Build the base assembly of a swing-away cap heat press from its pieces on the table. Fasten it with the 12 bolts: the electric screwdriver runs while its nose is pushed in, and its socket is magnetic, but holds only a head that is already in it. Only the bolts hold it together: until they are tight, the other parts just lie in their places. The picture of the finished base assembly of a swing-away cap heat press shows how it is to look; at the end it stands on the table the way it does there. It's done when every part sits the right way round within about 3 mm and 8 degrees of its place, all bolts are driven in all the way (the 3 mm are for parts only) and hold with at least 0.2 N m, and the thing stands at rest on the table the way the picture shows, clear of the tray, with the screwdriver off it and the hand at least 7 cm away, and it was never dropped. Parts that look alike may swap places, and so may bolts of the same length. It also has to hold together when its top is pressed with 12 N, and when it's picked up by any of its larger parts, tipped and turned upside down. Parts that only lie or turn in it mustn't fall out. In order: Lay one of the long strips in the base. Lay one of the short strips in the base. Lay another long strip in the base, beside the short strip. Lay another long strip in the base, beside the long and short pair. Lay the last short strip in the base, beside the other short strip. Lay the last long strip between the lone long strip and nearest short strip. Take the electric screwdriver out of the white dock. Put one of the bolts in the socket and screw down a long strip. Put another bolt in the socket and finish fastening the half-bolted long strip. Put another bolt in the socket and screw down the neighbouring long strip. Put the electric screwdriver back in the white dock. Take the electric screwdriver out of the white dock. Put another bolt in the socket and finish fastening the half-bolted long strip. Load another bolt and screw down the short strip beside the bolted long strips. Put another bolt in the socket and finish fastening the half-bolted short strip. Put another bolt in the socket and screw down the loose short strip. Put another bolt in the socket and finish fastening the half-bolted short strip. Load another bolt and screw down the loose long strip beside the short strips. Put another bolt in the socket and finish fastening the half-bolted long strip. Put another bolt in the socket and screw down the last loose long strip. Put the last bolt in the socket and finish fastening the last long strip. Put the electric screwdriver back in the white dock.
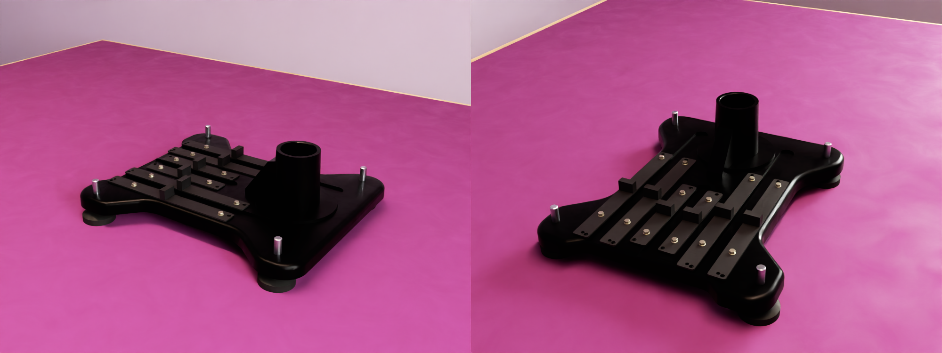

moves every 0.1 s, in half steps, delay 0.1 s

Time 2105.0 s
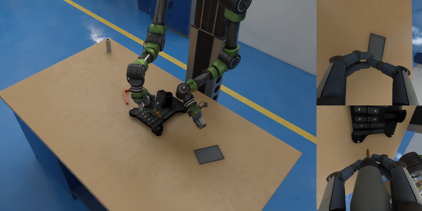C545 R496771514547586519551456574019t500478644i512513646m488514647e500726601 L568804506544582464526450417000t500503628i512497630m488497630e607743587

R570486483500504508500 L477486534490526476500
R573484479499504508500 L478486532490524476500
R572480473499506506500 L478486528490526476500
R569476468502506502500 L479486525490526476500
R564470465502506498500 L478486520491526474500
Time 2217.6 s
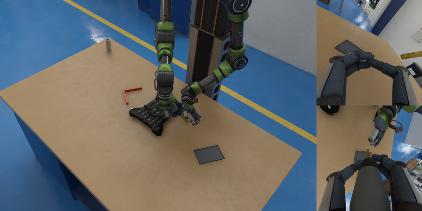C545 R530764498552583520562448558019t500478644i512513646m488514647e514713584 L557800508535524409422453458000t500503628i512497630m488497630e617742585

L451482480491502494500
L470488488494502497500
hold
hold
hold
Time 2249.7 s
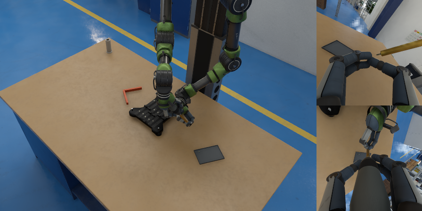C545 R529765500552583520561447559019t500478644i512513646m488514647e513715586 L548797504534516407420453462000t500504629i512497631m488496631e608744583

R475482503496502497500 L516528521506504509500
R464484507493504495500 L521536530512506514500t500503501i500497500m500498500
R452484515489504492500 L525540539517508517500t500509501i500491500m500492500
R439484521486506489500 L529542542521508520500t500513500i500485500m500486500
R427482529484506487500 L533542543522506523500t500514500i500486500m500486500
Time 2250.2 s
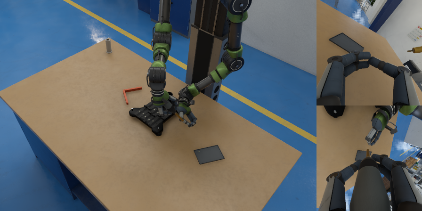C545 R523762500555582516560448560019t500478644i512513646m488514647e510717588 L551804509530524408423450462000t500507629i512494631m488494631e612743583

R422480538480506486500 L534538537524502525500i500490500
R418478545478506486500 L535534531523496527500
R420476554476508487500 L533524520523488527500
R421476560476508489500 L528514512522480525500
R428474568475506491500 L525504499520474522500
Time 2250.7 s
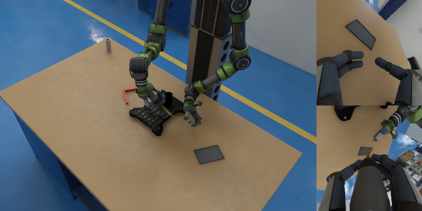C545 R505758509564577499559452565019t500478644i512513646m488514647e502727601 L559813516523547415435443450024t500521630i512480631m488480631e621741583

R435474575477506494500 L518498491517472519500
R444476581478506498500 L517492483517468519500
R451478584479506502500 L514490478515466517500
R465490579482506507500 L515486474515466517500
R479504569490506512500 L513486472513466517500
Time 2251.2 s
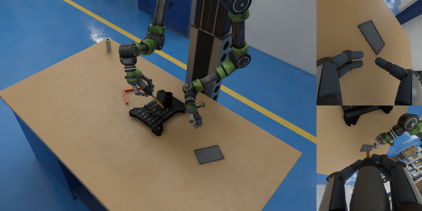C545 R492753525565574482561463570019t500478644i512513646m488514647e499736619 L563813513533562429458443430024t500521630i512480631m488480631e621741587

R494520552499506518500 L514484470513466519500
R506534534508506522500 L516486468515466519500
R515544517514504523500 L519488467515466519500
R520548504516504523500 L517490465514468521500
R523550498517502526500 L519492467512468523500
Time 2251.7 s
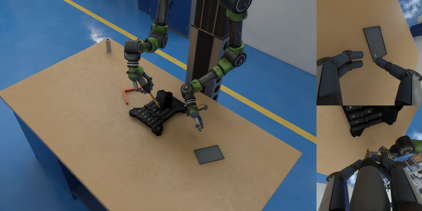C545 R491760534553583481569471566019t500478644i512513646m488514647e504741630 L567811506540575447486448416024t500521630i512480631m488480631e616742590

R523548494517502526500 L520496469512470523500
R526546493517500528500 L519498473512472525500
R528542491515500527500 L521502475512472525500
R528540491515498529500 L521502477512472525500
R528538491513498529500 L521504477512472525500
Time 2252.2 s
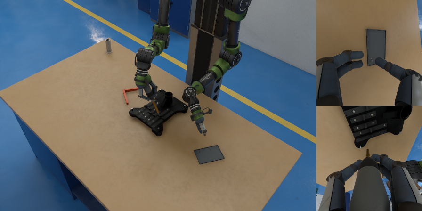C545 R496771532535593493575477562019t500478644i512513646m488514647e508741628 L571811500535586464515457411024t500521630i512480631m488480631e610743592

R528536491511496529500 L521504475512472525500
R528532491511496529500 L521502475512472525500
R526530493509496526500 L521500475514472523500
R526526493507496526500 L521498474514470523500
R523526496506496523500 L522496472514470523500
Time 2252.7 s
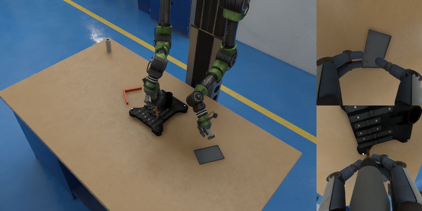C545 R501780530515599502577487563019t500478644i512513646m488514647e512740625 L575812494524595479541471414024t500521630i512480631m488480631e604743591

R521524496504496519500 L524494472514470523500
R515526499501496515500 L524494472514470521500
R508526500500498510500 L523494474514470521500
R504526501 L521496474514470521500
R502522502 L521496475512470523500
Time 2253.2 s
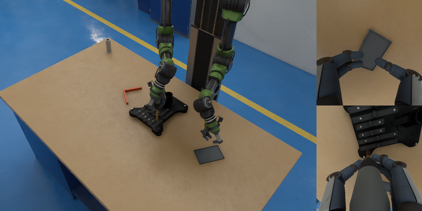C545 R504786529502600505576495564019t500478644i512513646m488514647e515739624 L580812488510599494564489424024t500521630i512480631m488480631e598744584

R502514502 L516498483509478518500
hold
hold
hold
hold
hold
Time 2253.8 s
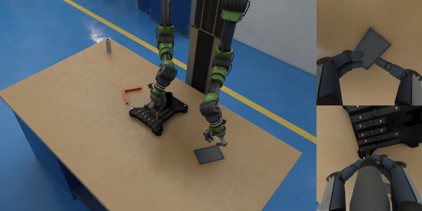C545 R505789529502600505576496564019t500478644i512513646m488514647e515740624 L582812485500600500573500432024t500521630i512480631m488480631e595745579

hold
hold
L502498502
hold
hold
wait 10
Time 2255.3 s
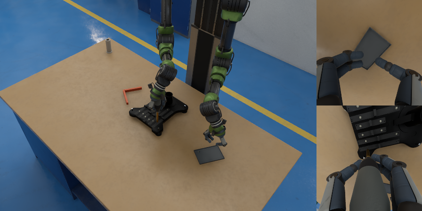C545 R505789529502600505576496564019t500478644i512513646m488514647e515740624 L582812485500600500573500432024t500521630i512480631m488480631e595745579

hold
hold
hold
hold
hold
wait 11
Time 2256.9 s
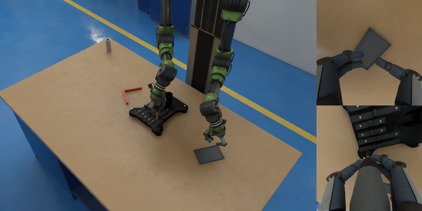C545 R505789529502600505576496564019t500478644i512513646m488514647e515740624 L582812485500600500573500432024t500521630i512480631m488480631e595745579

hold
hold
hold
hold
hold
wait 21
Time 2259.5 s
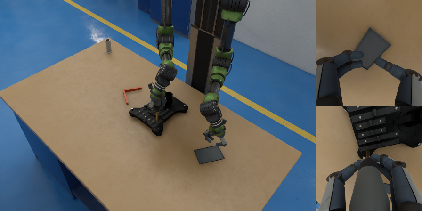C545 R505789529502600505576496564019t500478644i512513646m488514647e515740624 L582812485500600500573500432024t500521630i512480631m488480631e595745579

hold
hold
hold
hold
hold
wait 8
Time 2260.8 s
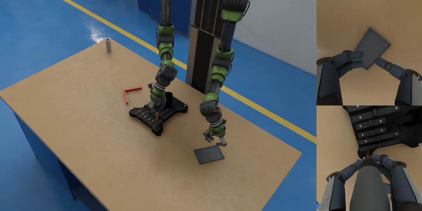C545 R505789529502600505576496564019t500478644i512513646m488514647e515740624 L582812485500600500573500432024t500521630i512480631m488480631e595745579

hold
hold
hold
hold
hold
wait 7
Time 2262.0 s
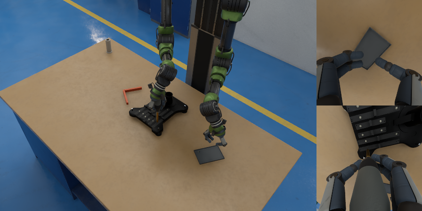C545 R505789529502600505576496564019t500478644i512513646m488514647e515740624 L582812485500600500573500432024t500521630i512480631m488480631e595745579

hold
hold
hold
hold
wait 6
R497498506
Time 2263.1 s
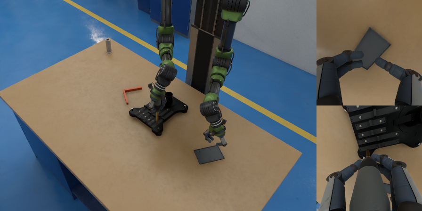C545 R505789529502600505576496564019t500478644i512513646m488514647e515740624 L582812485500600500573500432024t500521630i512480631m488480631e595745579

R495502507
R494504509
R497504506
R499504504
R499504504
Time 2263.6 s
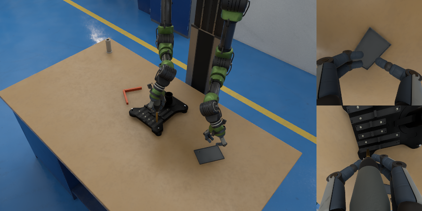C545 R504790530502600505576496564019t500478644i512513646m488514647e515740625 L582812485500600500573500432024t500521630i512480631m488480631e595745579

R499502504 L500498502
R499502504
R500502502
R500504502
R500504502
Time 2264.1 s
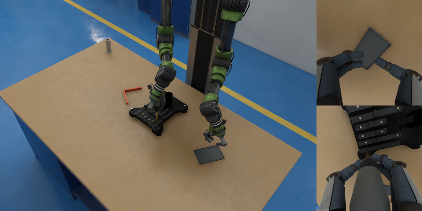C545 R504792530502600505576496564019t500478644i512513646m488514647e515740625 L582812485500600500573500432024t500521630i512480631m488480631e595745579

R500504502
hold
R501502504
R501502504
R501504504
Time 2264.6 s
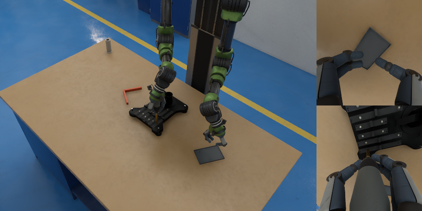C545 R504793530502600505576496564019t500478644i512513646m488514647e515740625 L582812485500600500573500432024t500521630i512480631m488480631e595745579

R500504502
R500496502
Rt500523490m500479491
hold
hold
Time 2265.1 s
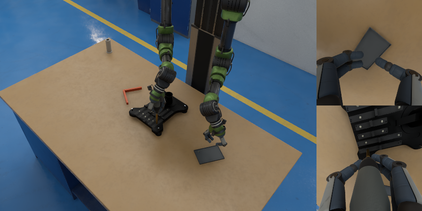C545 R504793530502600505576496564019t500478644i512513646m488514647e515740625 L582812485500600500573500432024t500521630i512480631m488480631e595745579

Rm500479490
hold
hold
hold
hold
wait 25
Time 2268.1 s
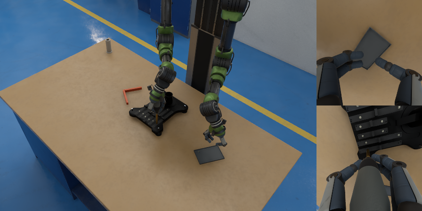C545 R504793530502600505576496564019t500478644i512513646m488514647e515740625 L582812485500600500573500432024t500521630i512480631m488480631e595745579

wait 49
Rm500478490
hold
hold
hold
hold
hold
hold
R499498504
R499502504
R499508504
R499514504
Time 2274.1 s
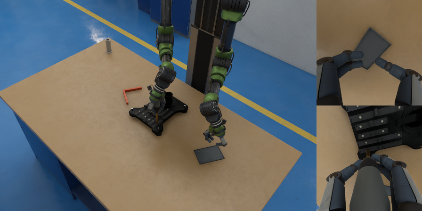C545 R504793530502600505576496564019t500478644i512513646m488514647e515740625 L582812485500600500573500432024t500521630i512480631m488480631e595745579

R499514504
R499514504
R499512504
R501514504
hold
